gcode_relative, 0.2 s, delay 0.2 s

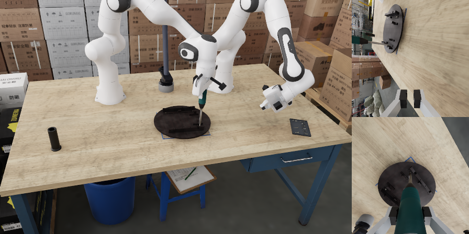R 487 65 229, 0 0 -100, 74 -67 0, 36. L 512 402 128, -10 -78 -61, -24 62 -75, 10. Camera 1710 -426 961, -80 23 -56, 26 97 4

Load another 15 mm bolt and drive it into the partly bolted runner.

T1 G91 G1 X0.5 Y0.2 Z-0.2 A0.0 B0.0 C0.0 S26.6
T2 G91 G1 X10.4 Y26.8 Z-3.7 A4.0 B-8.7 C-10.7 S10.1
